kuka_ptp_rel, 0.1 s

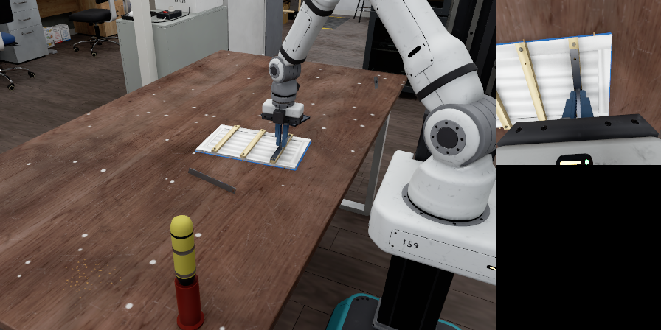R joints 117 40 109 0 32 57, -171 -453 37, 0 0 -100, -10 99 0, 7. Torso joints 463. Base. Camera 856 -45 603, -77 -39 -51, -45 89 0

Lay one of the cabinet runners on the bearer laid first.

PTP_REL {A1 0.01, A2 0.09, A3 -0.01, A4 0.01, A5 -0.07, A6 -0.02}
GRIP(0.1)
